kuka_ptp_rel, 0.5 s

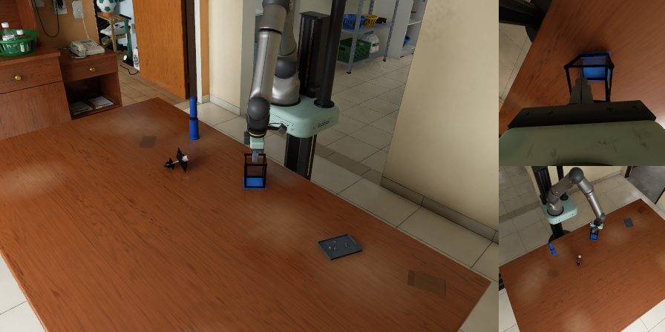R joints -31 36 2 114 -6 42 78, 403 216 100, -14 -16 -98, 64 74 -21, 0. Torso joints 537. Base. Camera 1292 1105 848, -59 -61 -53, -73 68 4

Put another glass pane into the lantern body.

PTP_REL {A1 -1.92, A2 2.08, A3 -0.99, A4 -4.57, A5 -0.92, A6 7.58, A7 1.46}
GRIP(19.9)
